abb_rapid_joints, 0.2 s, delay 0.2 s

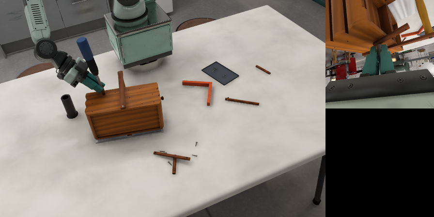R joints 93 55 46 112 9 44 -117, 328 -270 187, 40 61 -68, -82 57 3, 10. Camera 1240 -337 920, -67 22 -70, 38 92 -8
MoveAbsJ [92.6,55.3,46.5,112.5,9.2,43.5,-116.9], vmax, fine, tool0;
g_MoveTo 10.3;

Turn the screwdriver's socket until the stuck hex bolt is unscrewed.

MoveAbsJ [86.3,58.1,45.2,102.8,1.7,57.7,-120.6], vmax, fine, tool0;
g_MoveTo 0.0;
